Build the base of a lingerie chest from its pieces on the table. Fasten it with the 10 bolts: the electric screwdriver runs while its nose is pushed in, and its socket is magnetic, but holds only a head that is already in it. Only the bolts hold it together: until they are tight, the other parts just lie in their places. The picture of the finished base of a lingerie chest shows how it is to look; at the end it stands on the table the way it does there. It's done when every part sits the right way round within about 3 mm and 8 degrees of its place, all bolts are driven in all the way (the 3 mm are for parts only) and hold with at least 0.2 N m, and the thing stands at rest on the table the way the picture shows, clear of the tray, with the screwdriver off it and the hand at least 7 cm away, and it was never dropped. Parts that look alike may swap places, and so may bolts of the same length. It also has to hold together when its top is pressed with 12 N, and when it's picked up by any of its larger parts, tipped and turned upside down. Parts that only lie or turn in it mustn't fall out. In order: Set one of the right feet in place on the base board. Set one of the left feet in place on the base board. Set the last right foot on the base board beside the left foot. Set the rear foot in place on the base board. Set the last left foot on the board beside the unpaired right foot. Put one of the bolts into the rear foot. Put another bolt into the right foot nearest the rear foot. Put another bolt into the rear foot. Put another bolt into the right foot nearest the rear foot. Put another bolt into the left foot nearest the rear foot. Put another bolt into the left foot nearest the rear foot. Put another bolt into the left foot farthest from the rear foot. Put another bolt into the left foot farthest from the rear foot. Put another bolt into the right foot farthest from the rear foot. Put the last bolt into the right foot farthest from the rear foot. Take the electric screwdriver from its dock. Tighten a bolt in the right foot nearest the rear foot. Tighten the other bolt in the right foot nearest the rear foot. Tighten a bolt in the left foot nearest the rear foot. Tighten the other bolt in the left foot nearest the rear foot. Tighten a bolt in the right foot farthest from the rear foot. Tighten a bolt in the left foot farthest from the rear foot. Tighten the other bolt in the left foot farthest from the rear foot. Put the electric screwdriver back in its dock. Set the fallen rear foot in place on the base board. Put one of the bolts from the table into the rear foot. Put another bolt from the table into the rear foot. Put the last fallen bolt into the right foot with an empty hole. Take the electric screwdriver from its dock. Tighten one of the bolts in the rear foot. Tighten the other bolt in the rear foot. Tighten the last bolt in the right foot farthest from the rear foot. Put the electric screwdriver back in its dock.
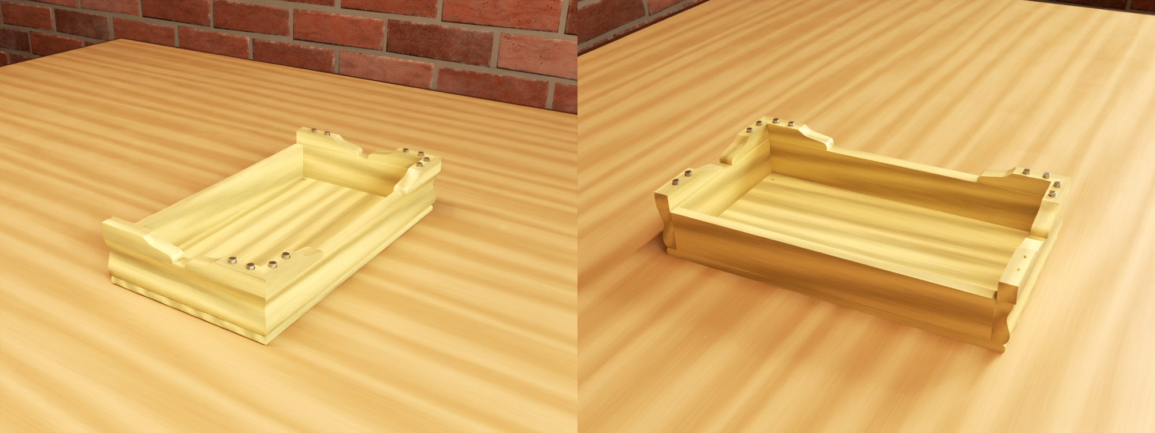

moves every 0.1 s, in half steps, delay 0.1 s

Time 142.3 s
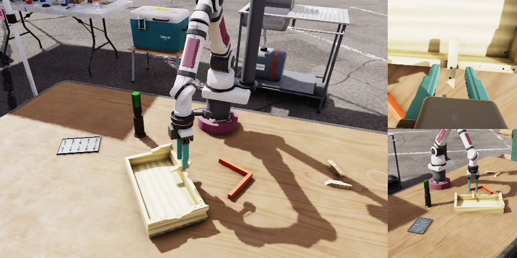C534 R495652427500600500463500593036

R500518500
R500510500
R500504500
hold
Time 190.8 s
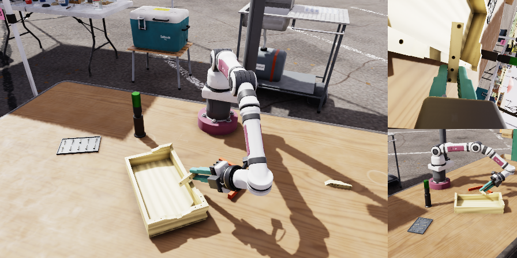C534 R503653417437548561465412533013

R498508501
R498510501501502502500
R498508501
R500506500
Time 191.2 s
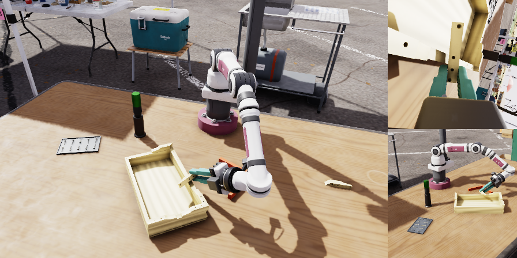C534 R503655417437547562466412532013

R500506500500500500526
hold
hold
hold
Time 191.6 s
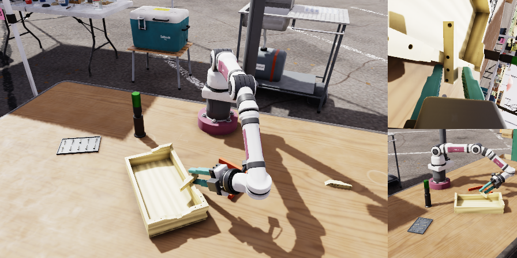C534 R503656417437547562466412532035

hold
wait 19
R504498499
R508496493
R513490489497500497500
